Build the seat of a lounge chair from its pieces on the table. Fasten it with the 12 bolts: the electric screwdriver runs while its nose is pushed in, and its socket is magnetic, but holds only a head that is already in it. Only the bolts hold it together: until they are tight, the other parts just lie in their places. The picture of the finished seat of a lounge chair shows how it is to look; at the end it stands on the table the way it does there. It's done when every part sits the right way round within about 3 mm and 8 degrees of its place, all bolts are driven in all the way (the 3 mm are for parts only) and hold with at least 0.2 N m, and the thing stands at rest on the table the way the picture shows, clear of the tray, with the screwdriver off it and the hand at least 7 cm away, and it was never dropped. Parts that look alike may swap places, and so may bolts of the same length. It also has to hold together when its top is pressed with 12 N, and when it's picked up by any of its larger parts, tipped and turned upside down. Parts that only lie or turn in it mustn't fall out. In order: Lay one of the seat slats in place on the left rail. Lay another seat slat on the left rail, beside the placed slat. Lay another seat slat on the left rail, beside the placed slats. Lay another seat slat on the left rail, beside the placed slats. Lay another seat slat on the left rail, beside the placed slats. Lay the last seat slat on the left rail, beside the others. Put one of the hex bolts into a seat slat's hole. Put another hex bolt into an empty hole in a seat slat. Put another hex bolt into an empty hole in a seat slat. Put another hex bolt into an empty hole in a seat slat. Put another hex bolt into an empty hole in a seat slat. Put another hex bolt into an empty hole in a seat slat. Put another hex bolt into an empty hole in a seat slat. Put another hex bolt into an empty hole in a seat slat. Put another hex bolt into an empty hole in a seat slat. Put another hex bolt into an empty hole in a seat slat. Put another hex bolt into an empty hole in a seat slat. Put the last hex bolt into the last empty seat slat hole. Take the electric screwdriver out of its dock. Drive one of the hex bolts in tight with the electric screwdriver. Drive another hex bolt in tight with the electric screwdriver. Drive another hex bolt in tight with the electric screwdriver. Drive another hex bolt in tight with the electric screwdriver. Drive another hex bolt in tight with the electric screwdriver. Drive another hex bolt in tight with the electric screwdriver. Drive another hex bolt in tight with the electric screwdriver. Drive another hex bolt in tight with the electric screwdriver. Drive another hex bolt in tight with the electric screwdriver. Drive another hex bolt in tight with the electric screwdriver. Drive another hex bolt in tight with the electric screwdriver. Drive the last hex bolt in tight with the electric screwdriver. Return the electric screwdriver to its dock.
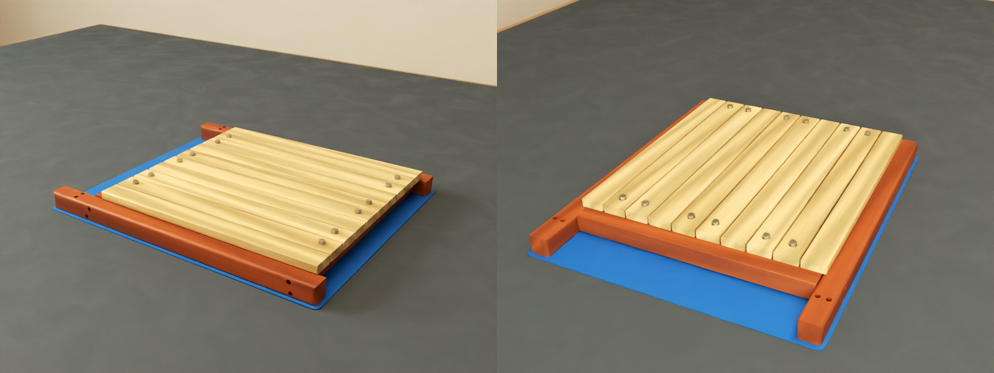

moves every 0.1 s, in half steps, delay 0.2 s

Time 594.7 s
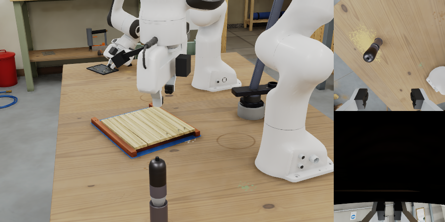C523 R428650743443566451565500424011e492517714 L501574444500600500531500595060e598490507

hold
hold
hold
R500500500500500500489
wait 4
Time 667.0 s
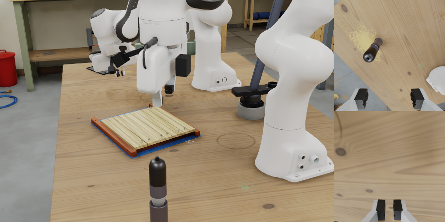C523 R449638677524595518403523511011e510498675 L501574444500600500531500595060e598490507

R453500598533518500500
R453500601533520500500
R451502601533520497500e447542482
R449504603533520497500
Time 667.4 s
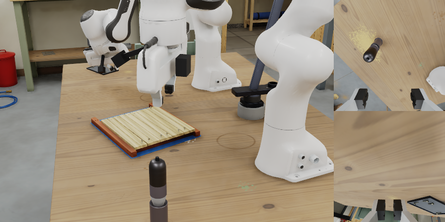C523 R439638698529589535406519530011e502503674 L501574444500600500531501595060e598490507

R450510599532518499500
R454512596532518499500
R458520590532518499500
R462534576530518498500
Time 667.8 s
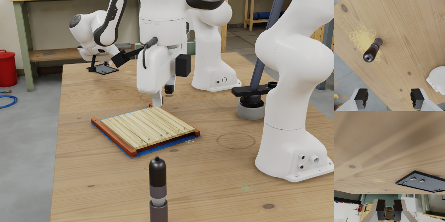C523 R429638719536579549412511547011e491512672 L501574444500600500531501595060e598490507

R472542554524514499500
R486538525
R496526507504500501500
R499514497
